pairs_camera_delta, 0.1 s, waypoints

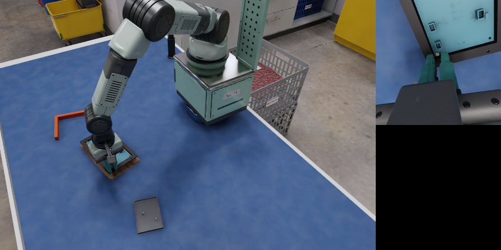R -261 142 1010, -1 72 69, 81 -40 43, 10. Camera 1602, 0 -72 -69

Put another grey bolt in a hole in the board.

position x=+0 y=-5 z=-6
